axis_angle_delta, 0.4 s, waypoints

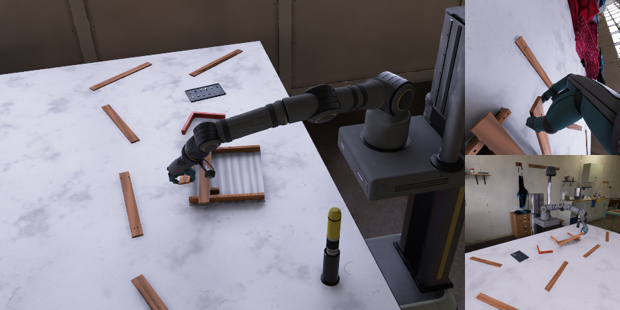R 688 49 864, -15 -36 -92, 98 -14 -11, 17, tips 13 19 105, 13 59 105, 5 38 53. Base. Camera 674 1225 1802, -9 -80 -59, -99 16 -6

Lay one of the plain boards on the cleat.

position: 0.4 0.7 -4.9; rotation: 0.57 0.47 -0.67 1.2; gripper: 0.2; thumb: 0.1 1.0 -0.2; index: 0.0 -0.9 -0.2; middle: 0.0 -0.1 0.0
base: 0.0 0.0 0.0
